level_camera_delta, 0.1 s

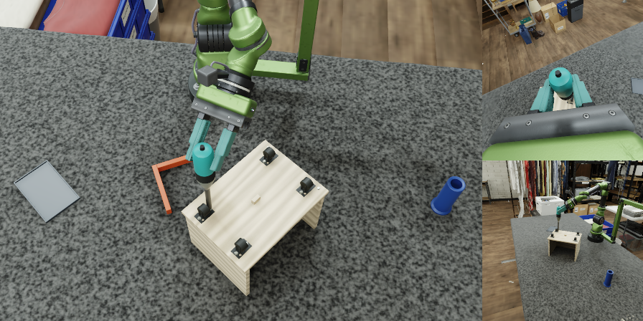R -72 753 472, -36 57 -74, -90 0 44, 37. Camera 1108, -1 85 53, 100 1 0

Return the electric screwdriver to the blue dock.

R502492501500500500491
